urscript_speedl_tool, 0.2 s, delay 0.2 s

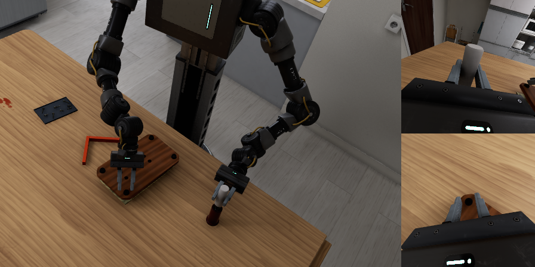R -63 1151 766, 5 78 -62, -100 -1 -10, 31. L 253 1088 710, -46 4 -89, -89 -1 46, 30. Base. Camera 1250, 13 73 67, 99 -17 0

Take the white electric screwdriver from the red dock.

speedl(in_tool([-0.120, 0.099, -0.151, -0.15, 0.51, 0.13]), a=5) # right
rq_move(193) # right
speedl(in_tool([0.132, 0.025, -0.010, -0.08, -0.01, -0.02]), a=5) # left
rq_move(255) # left
set_base([0.000, 0.000, 0.00])
